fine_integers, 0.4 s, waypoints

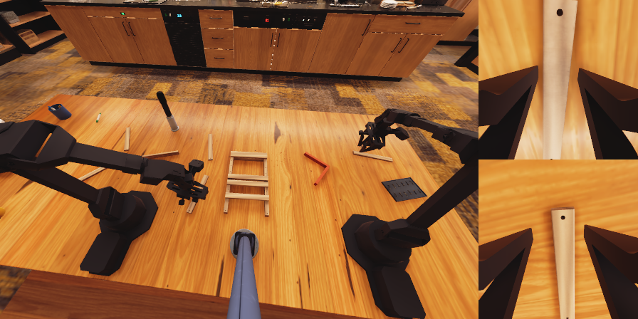R 487 -538 53, -1 -1 -100, 99 -16 0, 40. L 146 227 29, 0 1 -100, 18 98 1, 31. Camera -87 8 659, 58 6 -81, 11 -99 0
48651,-53821,5326,23939,20327,-119,4000,14645,22657,2923,-2845,-31250,-177,3100

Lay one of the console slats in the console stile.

48668,-53810,5311,23942,20328,-120,4000,17026,22400,1716,-2876,-31244,-72,3101
